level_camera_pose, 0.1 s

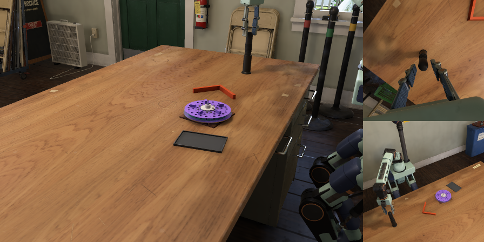R 322 305 1652, 0 100 1, -82 0 -58, 48. Base. Camera 509, 0 42 91, 100 -1 0
R581576663500600501418500442048 B500500500

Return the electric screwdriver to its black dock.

R581568663500600501418500442048
